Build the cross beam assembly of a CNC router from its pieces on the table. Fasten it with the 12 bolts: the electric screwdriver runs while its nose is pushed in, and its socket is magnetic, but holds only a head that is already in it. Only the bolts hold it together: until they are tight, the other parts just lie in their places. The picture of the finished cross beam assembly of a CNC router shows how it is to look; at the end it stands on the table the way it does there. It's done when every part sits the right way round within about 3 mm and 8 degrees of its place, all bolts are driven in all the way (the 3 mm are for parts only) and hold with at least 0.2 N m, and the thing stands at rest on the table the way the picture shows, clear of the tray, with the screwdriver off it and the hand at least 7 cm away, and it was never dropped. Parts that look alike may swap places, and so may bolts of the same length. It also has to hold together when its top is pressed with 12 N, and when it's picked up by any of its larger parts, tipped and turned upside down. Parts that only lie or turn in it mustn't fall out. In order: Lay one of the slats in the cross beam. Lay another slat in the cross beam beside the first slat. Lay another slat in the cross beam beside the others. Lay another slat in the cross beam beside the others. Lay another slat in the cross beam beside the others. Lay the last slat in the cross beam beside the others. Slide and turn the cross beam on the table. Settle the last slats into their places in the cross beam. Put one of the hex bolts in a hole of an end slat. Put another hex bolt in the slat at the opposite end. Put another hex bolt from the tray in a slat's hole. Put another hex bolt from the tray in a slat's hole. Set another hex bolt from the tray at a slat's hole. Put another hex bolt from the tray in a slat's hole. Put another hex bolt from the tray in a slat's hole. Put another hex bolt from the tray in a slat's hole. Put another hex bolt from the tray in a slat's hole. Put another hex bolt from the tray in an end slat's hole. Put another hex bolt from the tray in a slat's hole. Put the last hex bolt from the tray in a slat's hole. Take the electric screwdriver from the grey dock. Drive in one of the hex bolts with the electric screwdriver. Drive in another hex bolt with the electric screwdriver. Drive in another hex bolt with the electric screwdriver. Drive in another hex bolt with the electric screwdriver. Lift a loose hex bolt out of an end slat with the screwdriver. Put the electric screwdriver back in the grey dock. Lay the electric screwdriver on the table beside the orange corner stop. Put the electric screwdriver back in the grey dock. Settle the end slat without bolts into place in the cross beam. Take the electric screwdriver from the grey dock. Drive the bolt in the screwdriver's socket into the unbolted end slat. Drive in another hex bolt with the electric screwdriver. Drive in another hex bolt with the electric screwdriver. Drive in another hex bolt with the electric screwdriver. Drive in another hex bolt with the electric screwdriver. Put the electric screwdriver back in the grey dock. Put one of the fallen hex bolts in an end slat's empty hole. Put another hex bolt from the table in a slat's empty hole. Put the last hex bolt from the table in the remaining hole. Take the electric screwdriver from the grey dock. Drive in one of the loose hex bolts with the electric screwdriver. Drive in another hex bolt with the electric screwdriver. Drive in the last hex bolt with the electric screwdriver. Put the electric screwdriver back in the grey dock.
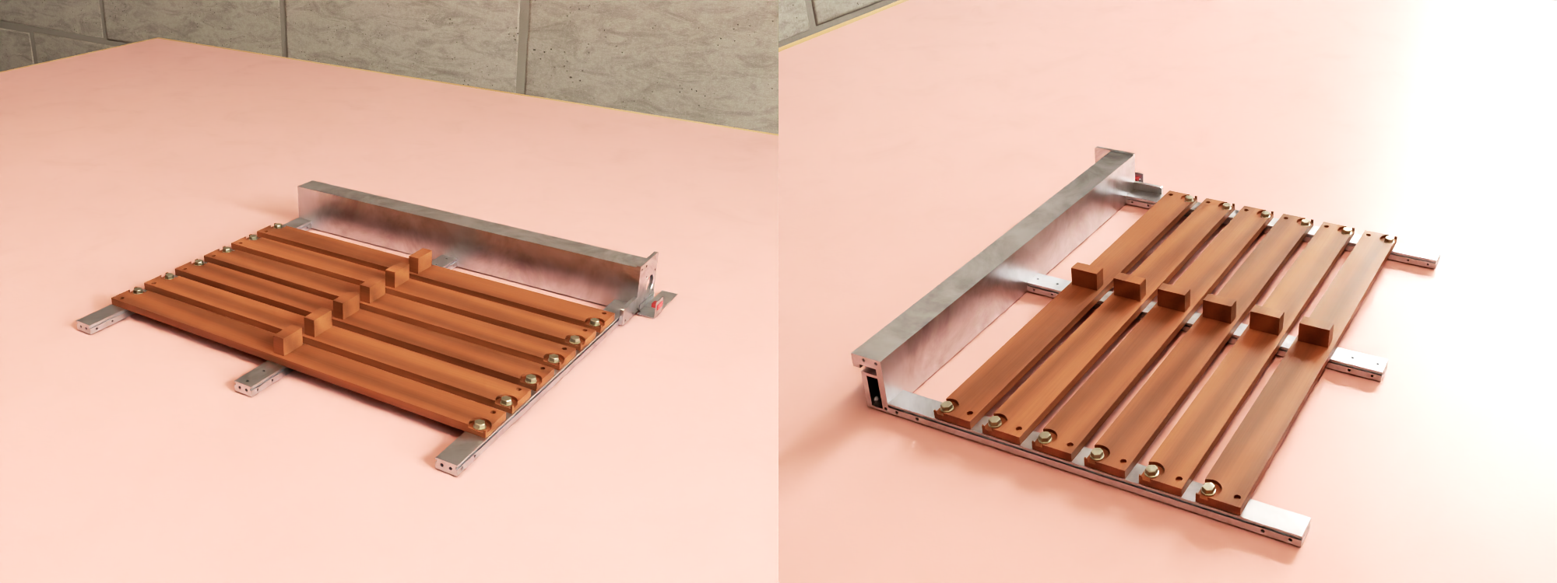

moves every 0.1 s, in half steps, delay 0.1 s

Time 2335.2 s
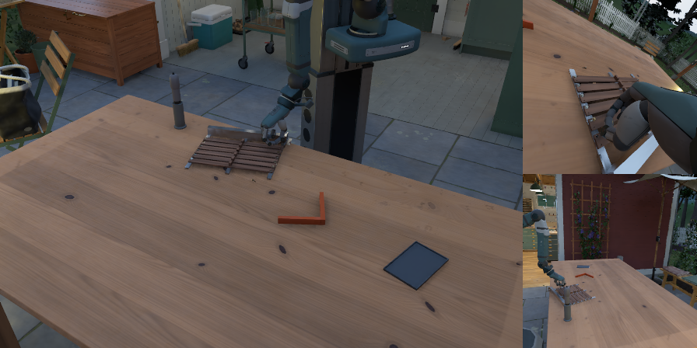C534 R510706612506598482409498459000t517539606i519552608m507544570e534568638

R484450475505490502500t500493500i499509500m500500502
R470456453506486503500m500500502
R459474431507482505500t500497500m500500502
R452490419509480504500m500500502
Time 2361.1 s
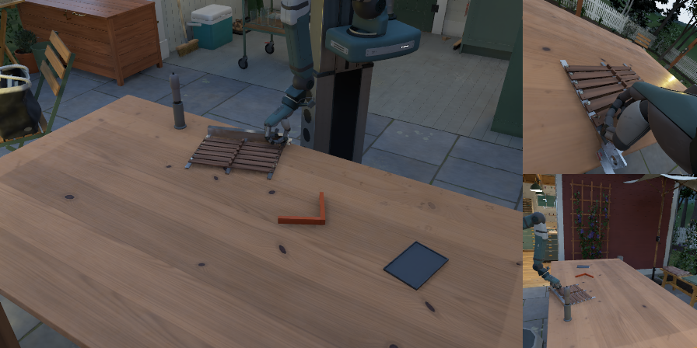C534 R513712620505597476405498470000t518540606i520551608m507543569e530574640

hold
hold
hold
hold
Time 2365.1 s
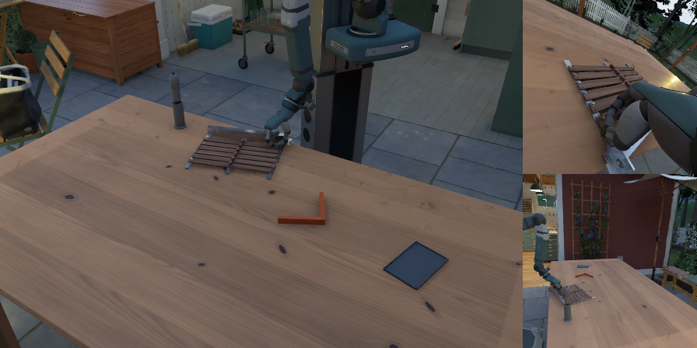C534 R513713618506597476405498468000t517540606i520551608m507543569e530576638

R503498496
R502498495500498500500
R502498495
hold
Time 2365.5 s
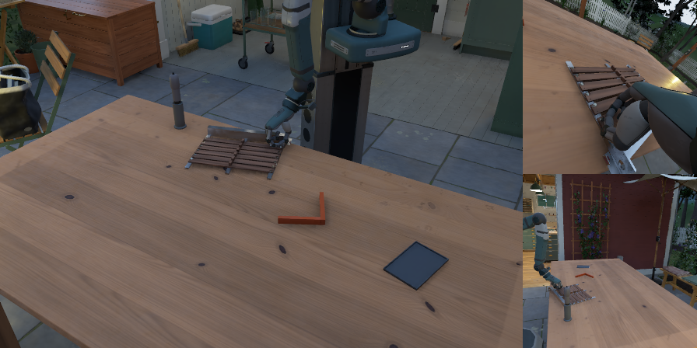C534 R514713617506597476406498467000t518540606i520551608m507543569e531575637

R501498497
R502494499
R503490501
R499486503
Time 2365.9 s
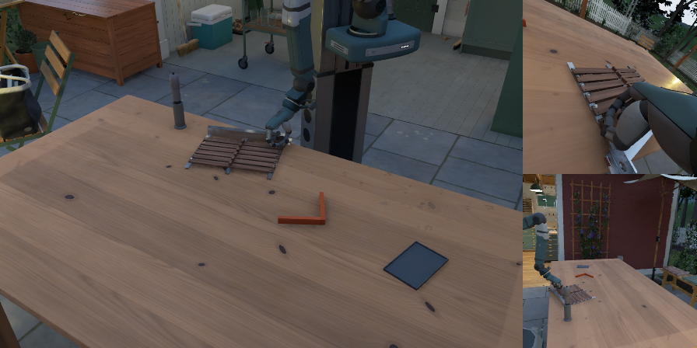C534 R514712616506597476406498467000t518540606i520551608m507543569e531575637

R496482505
R495486503500502500500
hold
R500498500
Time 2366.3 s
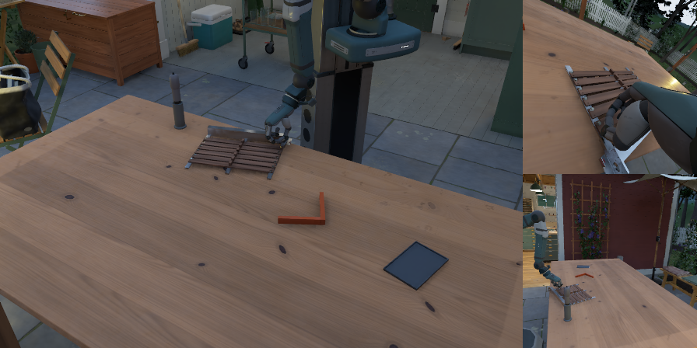C534 R513709617506597476406498467000t518540606i520551608m507543569e532571639

hold
hold
hold
hold
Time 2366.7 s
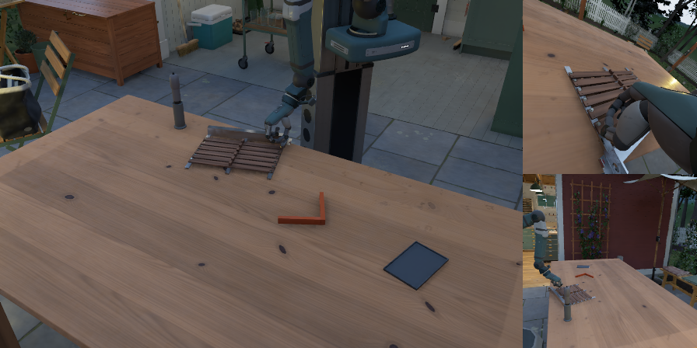C534 R513709617506597476405498468000t518540606i520551608m507543569e532571639

hold
hold
hold
hold
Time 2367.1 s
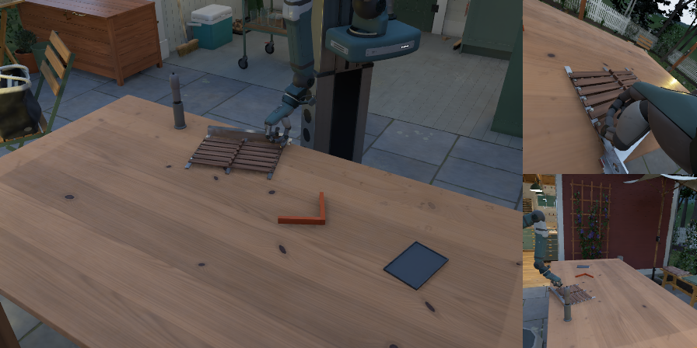C534 R513709617506597476405498468000t518540606i520551608m507543569e532571639

hold
hold
hold
hold
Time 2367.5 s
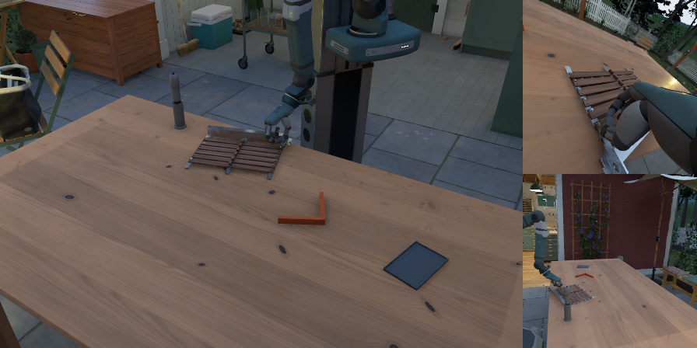C534 R513709617506597476405498468000t518540606i520551608m507543569e532571639

hold
hold
hold
hold
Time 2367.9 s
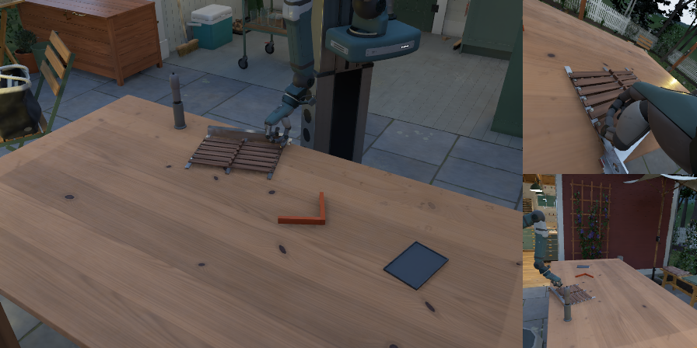C534 R513709617506597476405498468000t518540606i520551608m507543569e532571639

hold
hold
hold
hold
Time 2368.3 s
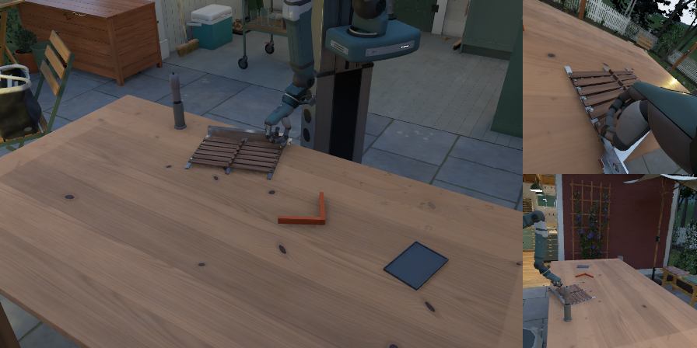C534 R513709617506597476405498468000t518540606i520551608m507543569e532571639

hold
hold
hold
hold
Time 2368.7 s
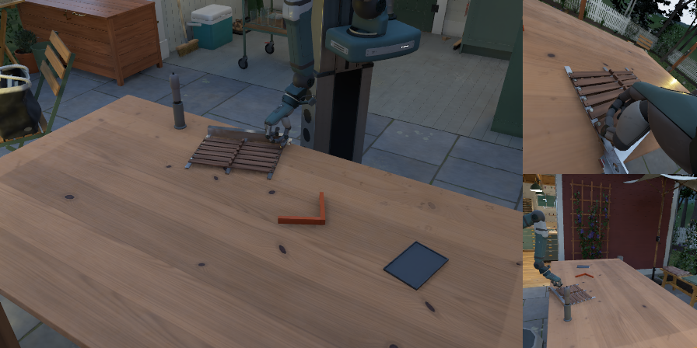C534 R513709617506597476405498468000t518540606i520551608m507543569e532571639

hold
hold
hold
hold
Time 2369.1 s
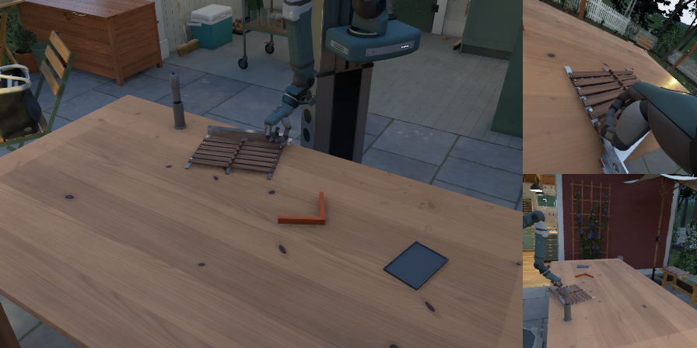C534 R513709617506597476405498468000t518540606i520551608m507543569e532571639

hold
hold
hold
hold
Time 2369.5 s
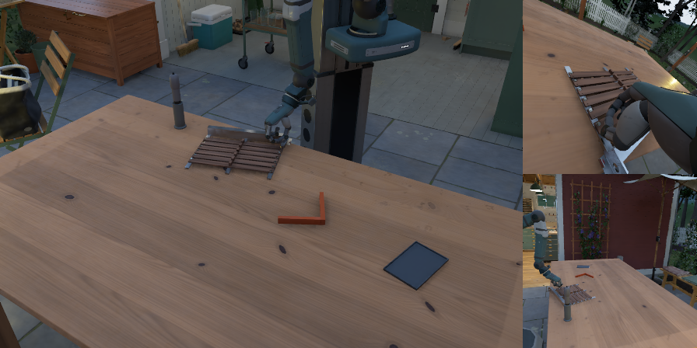C534 R513709617506597476405498468000t518540606i520551608m507543569e532571639

hold
hold
R498488501
R498474501
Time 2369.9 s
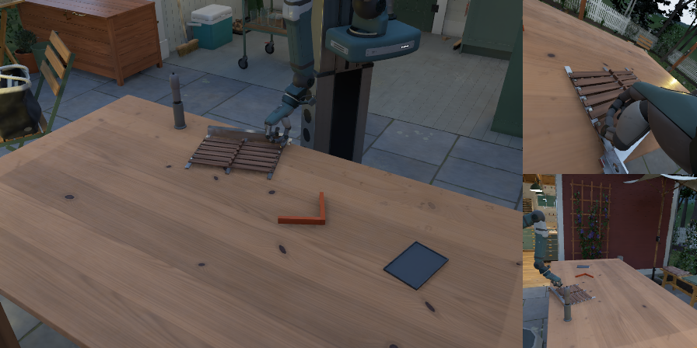C534 R513709617506597476405498468000t518540606i520551608m507543569e532571639

R500464500
R500464500
R500476500
hold
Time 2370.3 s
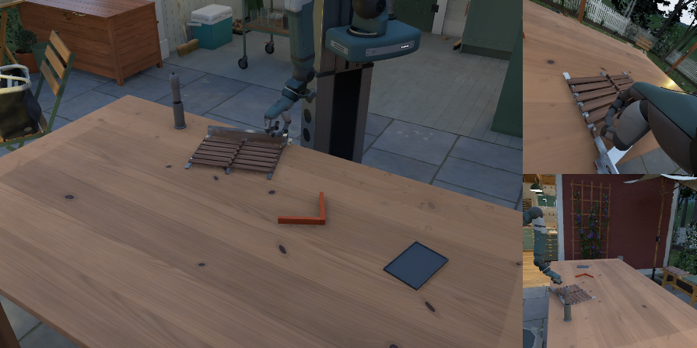C534 R513702617506597476405498468000t518540606i520551608m507543569e535564641

hold
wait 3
Rt500501500i500500501
Rt500493508i498511511m499499511
Rt500475517i498532518m498511536
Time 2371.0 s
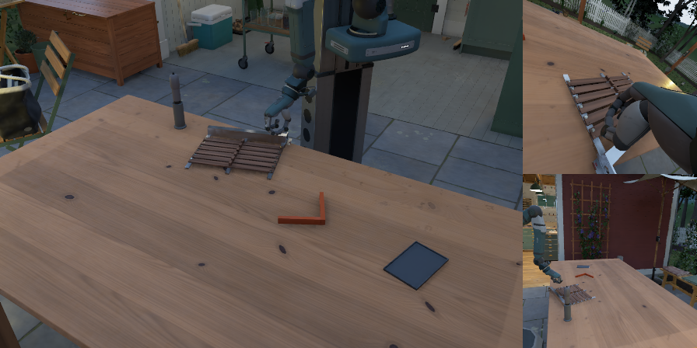C534 R513701617506597476405498468000t518540607i520551609m507543569e535563641

Rt497458516i501546513m498538551
Rt499458508i503540504m498560541
Rt500475501i503523498m499552519
Rt500489498
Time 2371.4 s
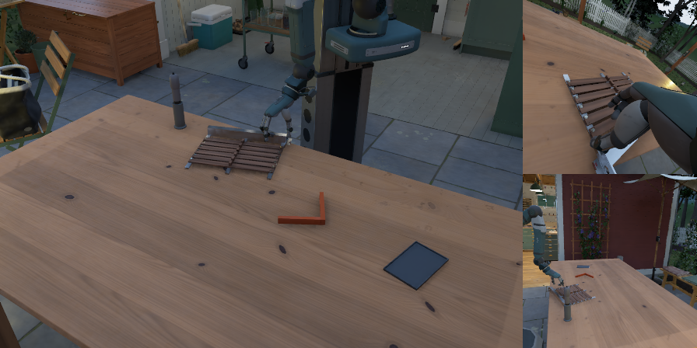C534 R513701617506597476405498468071t516501625i519597626m504577622e535563641

Rt499495498m500510499
Rt499496499
hold
Rt499503501i500499500m500499500
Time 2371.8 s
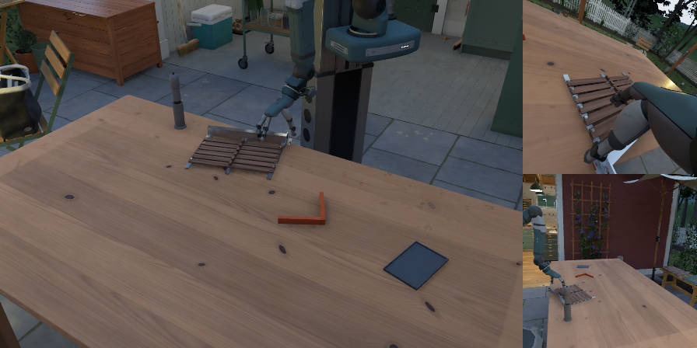C534 R513701617506597476405498468096t516488623i521606624m504606625e535563641

R498490501503494505500t500507502
R496474502507484512500t500512503i500495502m500496501
R495466503510480519500t500501500i500497501m500497500
R493466504511476524500
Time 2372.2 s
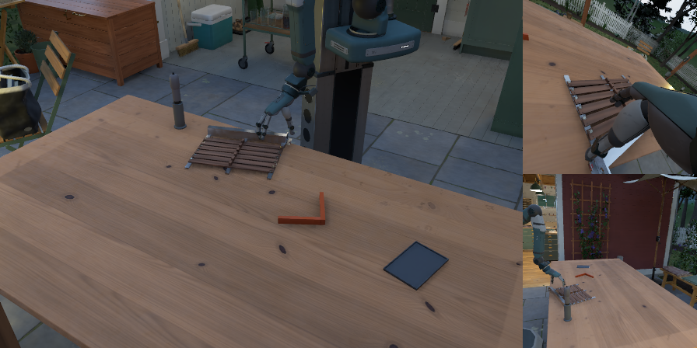C534 R512698617503598479407495463095t515494625i521604625m504604625e536561642

R492468502511476524500t500496499
R492470502512478523500
R491472500513478525500
R488474499512478526500
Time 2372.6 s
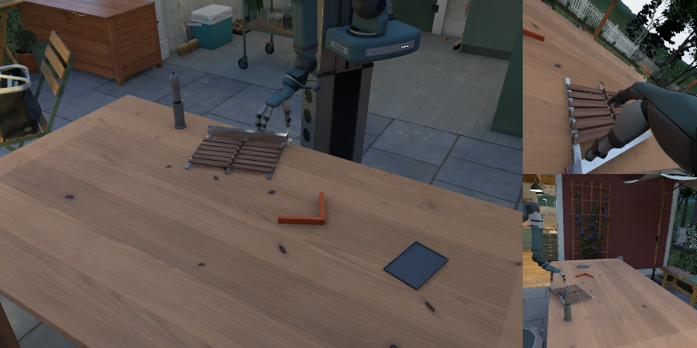C534 R510691618489598487418483446095t515492624i521601625m504602625e539556644

R486478496513478525500
R486482494513478525500
R484484491513478525500
R483484489514478526500
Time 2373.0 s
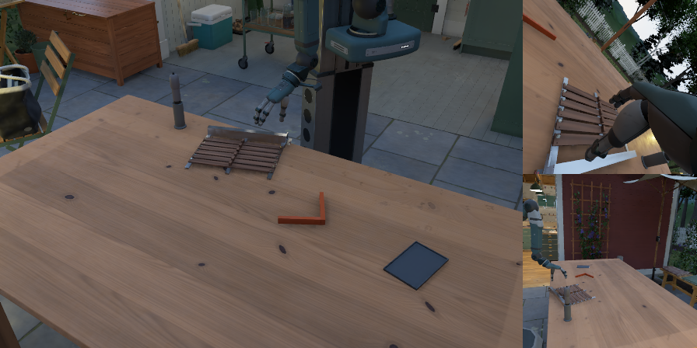C534 R507686618471596493432475431095t515492624i521601625m504602625e540554645

R480486488514480526500
R481488485514480526500
R480490484514480526500
R478492485514482526500
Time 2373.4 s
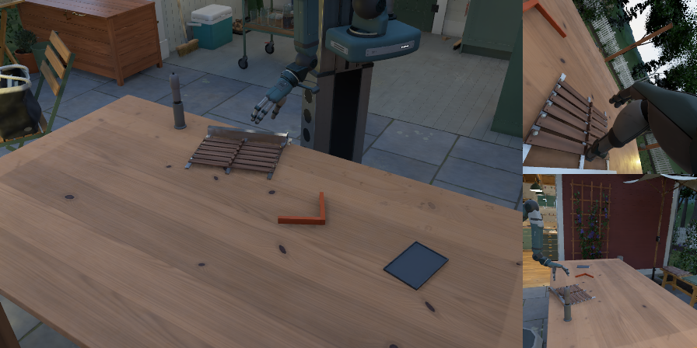C534 R501682615451587498452471417095t515492624i521601625m504602625e540555644

R479494486514482526500
R481494485514482526500
R480492484515484528500
R480494484515484528500
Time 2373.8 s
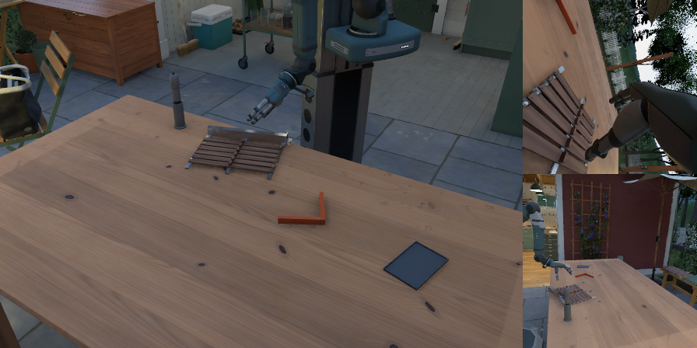C534 R497681612437578499467473410095t515492624i521601625m504602625e540557642

R482494483515484528500
R482494483515486528500
R482494483515486528500
R481492481516486530500
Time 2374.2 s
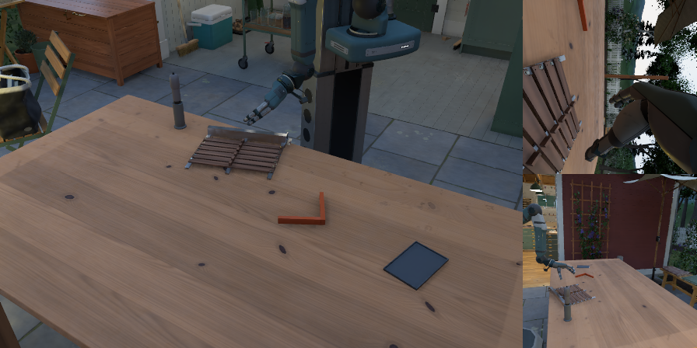C534 R492679608422563500483478404095t515492624i521601625m504602625e538561640

R482492480518486529500
R481490478516488530500
R481490478516488530500
R480490476516490530500
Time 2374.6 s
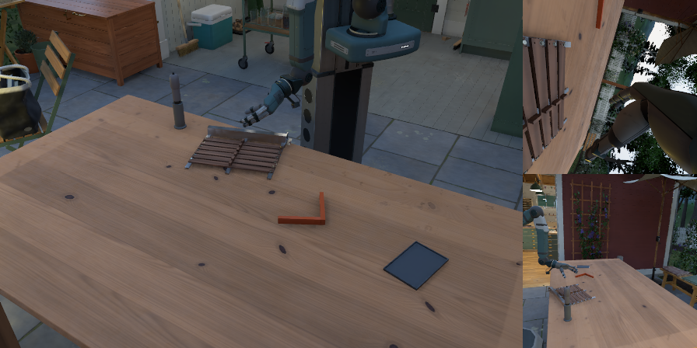C534 R486676603409541497498490401095t515492624i521601625m504602625e537565637

R481490474516490530500
R482492471516490530500
R479490466514490526500
R474492460512492523500
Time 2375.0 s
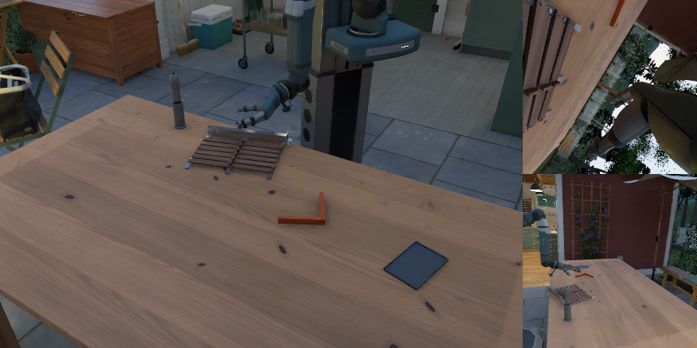C534 R482673598403523494506502400095t515492624i521601625m504602625e537569635

R472494456509494516500
R475496454504496507500
R484498466
R493498483
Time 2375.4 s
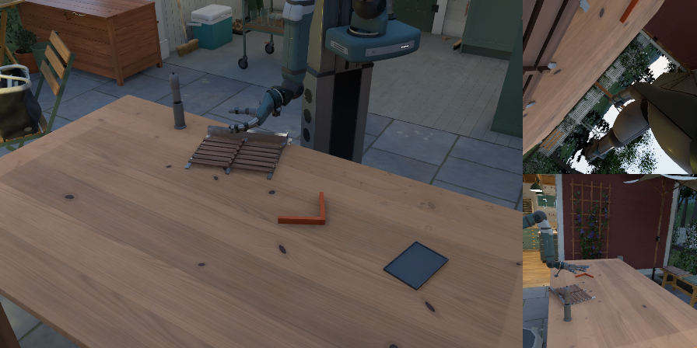C534 R476671589401511491510509401095t515492624i521601625m504602625e537572632

R500500496499500498500
hold
hold
hold
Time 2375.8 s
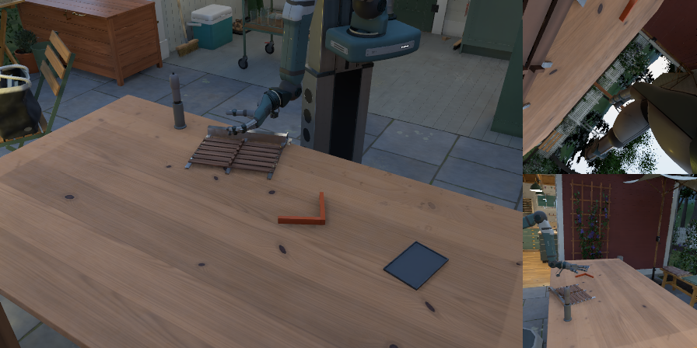C534 R475671587401512491510509401095t515492624i521601625m504602625e537572632

B495500498
R496498505 B484500492
R487498514500504500500 B470500485
R478498523500504500500 B458501479
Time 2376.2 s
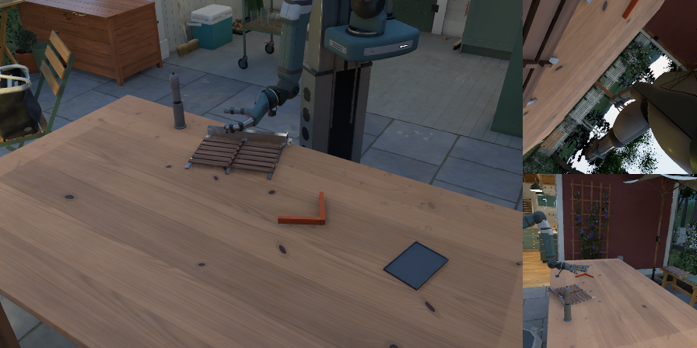C534 R471671593401512493508509401095t515492624i521601625m504602625e535572635

R478500523500506500500 B448501475
R484500520 B442501473
R490500515500504500500 B439502471
R492498511 B441502470
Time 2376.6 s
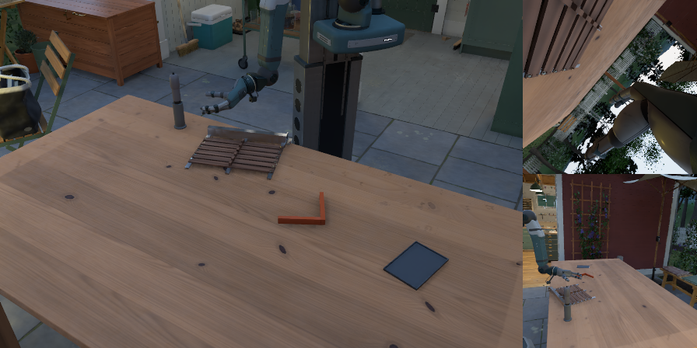C534 R451671628401512504497509400095t515492624i521601625m504602625e521572661

B446501475
R505500493 B453501479
R511500487500498500500 B464501483
R513500482500496500500 B478500489
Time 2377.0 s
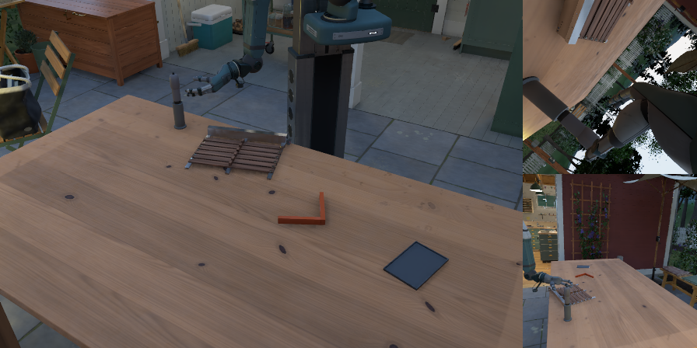C534 R437671660401512512490509401095t515492624i521601625m504602625e509572689

R516500475500494500500 B492500497
R519502472
R515500481500496500500
R507500492
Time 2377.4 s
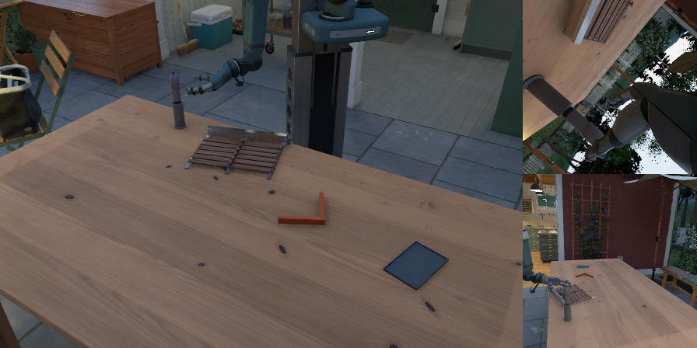C534 R439671660401512509492509401095t515492624i521601625m504602625e508572693

hold
R501500497
hold
hold
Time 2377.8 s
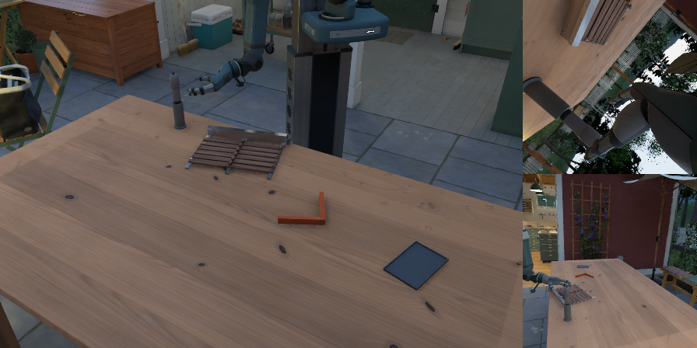C534 R439671659401512508493509401095t515492624i521601625m504602625e508572693

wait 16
R492500502
R473504505500504500500
R451508510500506500500
R431512512500508500500
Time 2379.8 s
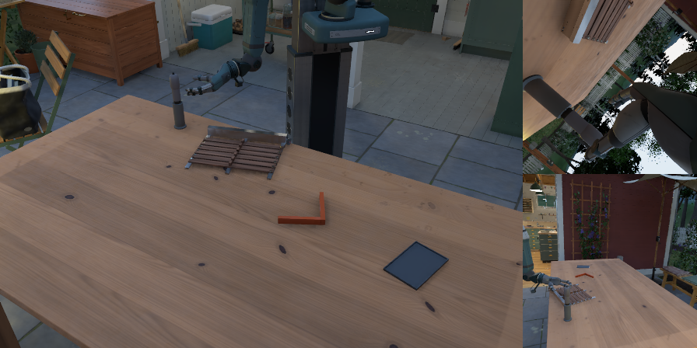C534 R437672660401512510491509401095t515492624i521601625m504602625e507573693

R422514515500510500500
R422514515500510500500
R430512517500508500500
R441506516500508500500
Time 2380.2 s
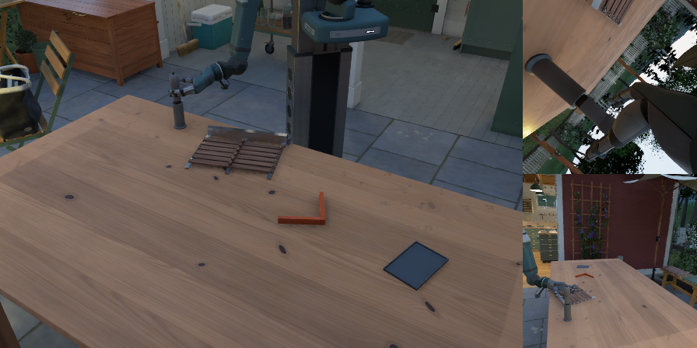C534 R421674663402511516485509402095t515492624i521601625m504602625e503579697

R451502515499506498500
R465504510499504498500
R477502508
hold
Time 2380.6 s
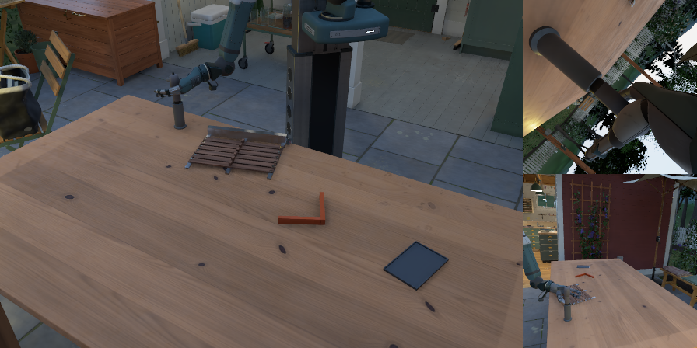C534 R410676666403512521480508402095t515492624i521601625m504602625e500583699

R498500501500500500500
hold
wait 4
Rt501503501i501492502m500498500
Rt507518503i500461496m501482497
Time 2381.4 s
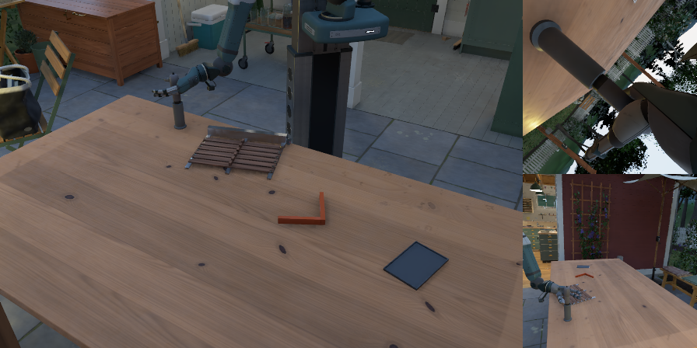C534 R408676667403512521480508402095t515492624i521601625m504602625e499583700

Rt513547497i499440471m501446476
Rt516562483i499453445m501442450
Rt511548480i499483448m498463449
Rt505528482i500502471m499490465
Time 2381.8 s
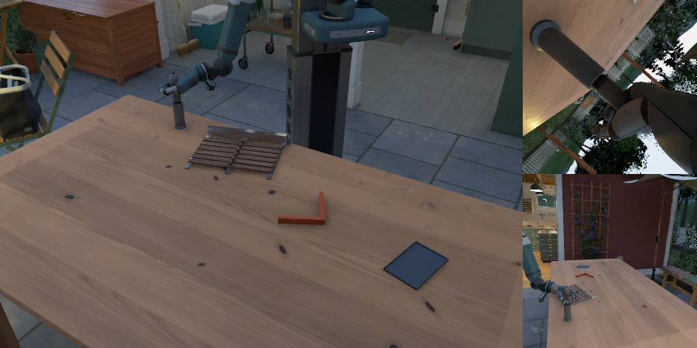C534 R408676667403512521480508402000t528535623i520540596m505550601e499583700

Rt502511491i501503486m501499487
Rt501505495i501503487m501501490
Rt501504495i501504487m501501489
Rt500503497i500506488m501502488
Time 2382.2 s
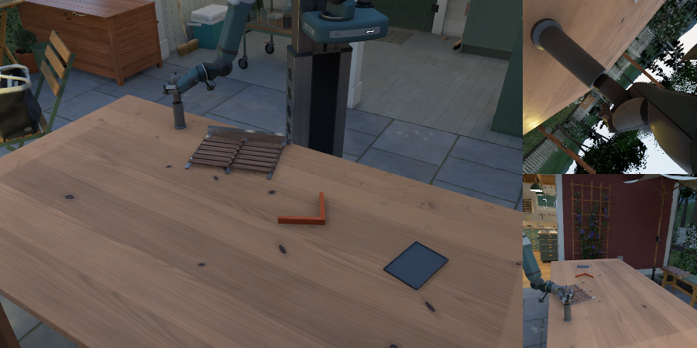C534 R408676667403511521480509402000t534560606i521538573m505538575e499584700

R503498501499500498500t500503498i500507488m501503487
R503484501t500503498i500508487m501504487
R500466500i500509487m501505487
R500444500t500503498i500509486m500506486
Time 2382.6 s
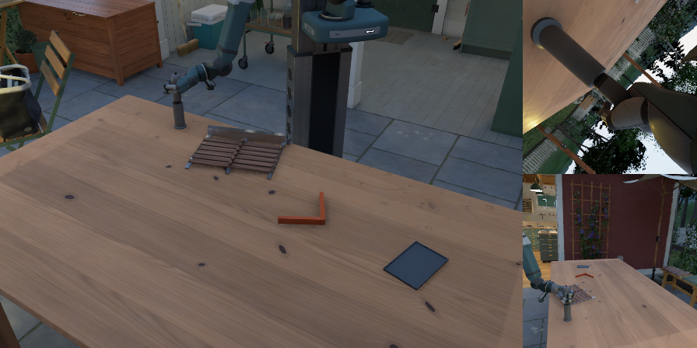C534 R408675667403511521480510403000t535562604i521537571m506536572e499583700

R498426501i500510486m500507485
R498420501m500508485
R499422503i500510486m500508485
R501430502
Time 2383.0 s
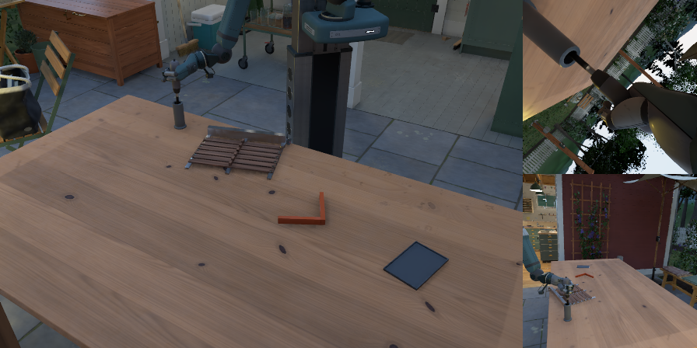C534 R408661666403511521480509402000t535562604i521537570m506535571e504571701

R499438503
R501450502
R501462502
R502480499i499510486
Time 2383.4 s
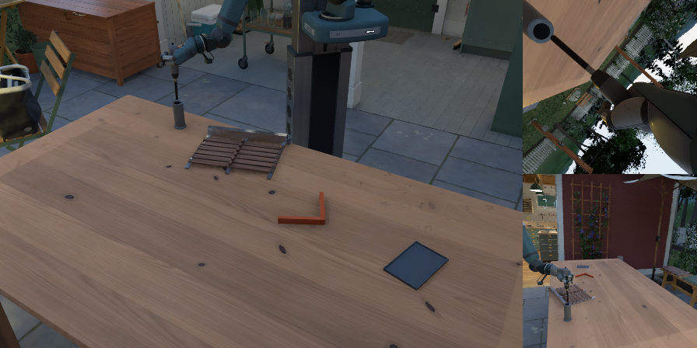C534 R408647666403511521480509402000t535562604i520537570m506535571e509561704

hold
hold
Rm500508485
R500498500499500498500
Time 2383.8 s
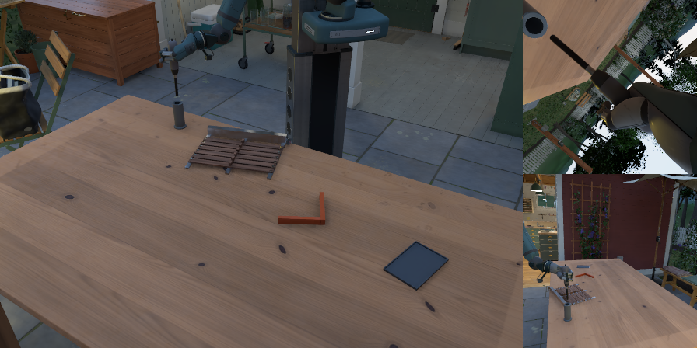C534 R408645666403511521480509402000t535562604i520536570m506535571e510559704

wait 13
Ri499510486
hold
hold
hold
Rm500509486
hold
hold
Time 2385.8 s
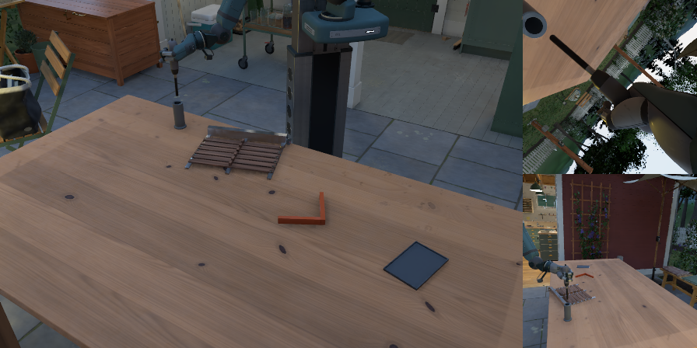C534 R408645666403512521480509402000t535562604i520536570m506535570e510559704

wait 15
Rm501509486
hold
hold
R503498485499498498500
R505498463499494498500
R507500437502490499500m500509486
R512500416502486499500
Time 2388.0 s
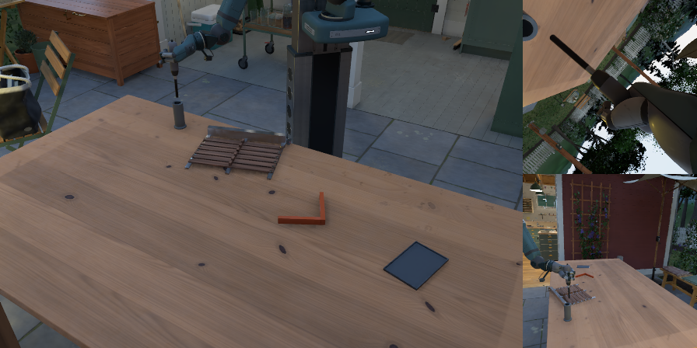C534 R409645661402512518483509402000t535562604i520536570m506535570e510560703

R518498402499486498500
R521500396499484498500
R523500395501484497500
R526498393501484497500
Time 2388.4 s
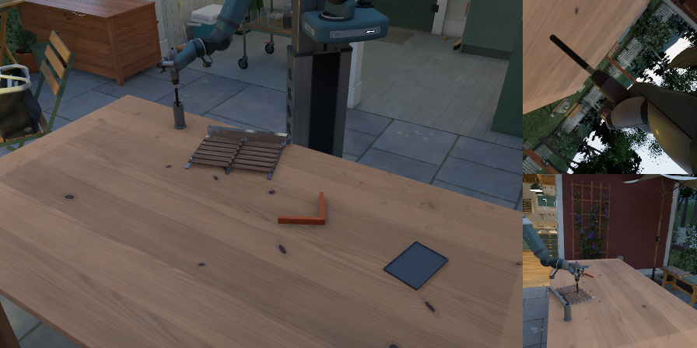C534 R412645640401512508493509401000t535562604i520536570m506535570e512563695

R531496393501484497500
R532496392501484497500
R535514401501484497500
R538538414500486500500
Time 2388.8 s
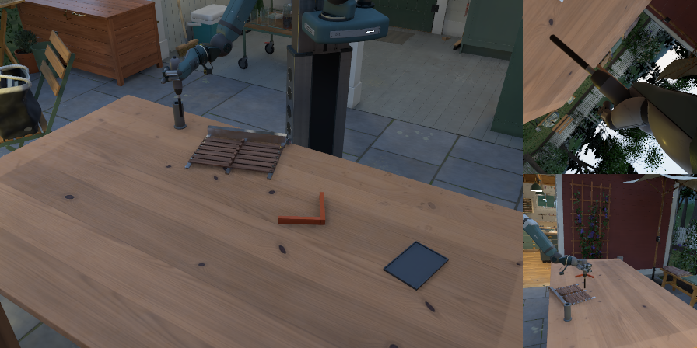C534 R417645617401513497505510401000t535562604i520536570m506535570e515567687

R527562440500490500500
R512574471
R506574490501498497500
R505566497
